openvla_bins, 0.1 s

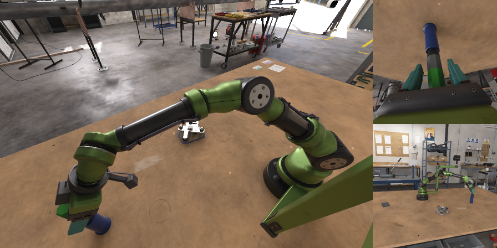R -265 216 342, -49 77 40, 45 62 -65, 62. Camera 550, 0 -71 -70

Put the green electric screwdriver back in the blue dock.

135 118 123 128 128 128 167
